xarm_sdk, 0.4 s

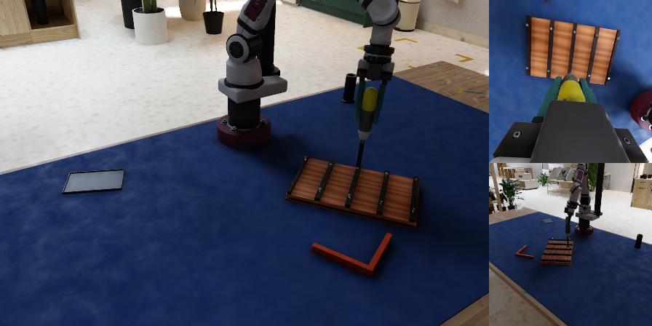R 369 131 187, 13 -16 -98, -77 -64 0, 33. Camera 1036 -634 653, -72 45 -53, 52 85 1
arm.set_servo_cartesian([368.8, 131.2, 187.2, 179.9, -12.0, -50.4])
arm.set_gripper_position(349)

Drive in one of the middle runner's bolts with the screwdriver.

arm.set_servo_cartesian([369.1, 131.4, 185.1, 179.9, -12.0, -50.4])
arm.set_gripper_position(242)
